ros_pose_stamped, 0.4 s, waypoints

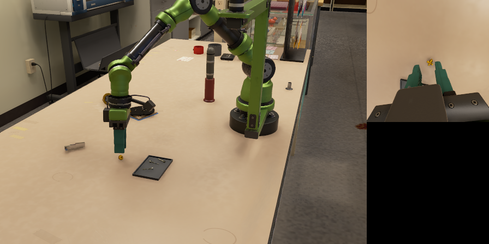R 328 375 44, -1 14 -99, 36 -93 -13, 30. Camera -181 1260 576, 30 -86 -41, -94 -33 0
pose: {position: {x: 0.3282, y: 0.3745, z: 0.0439}, orientation: {x: -0.981, y: -0.181, z: -0.007, w: 0.068}}
gripper: {position: 0.0297}

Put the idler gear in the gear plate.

pose: {position: {x: 0.3236, y: 0.3769, z: 0.0403}, orientation: {x: -0.997, y: 0.073, z: 0.001, w: 0.019}}
gripper: {position: 0.0336}
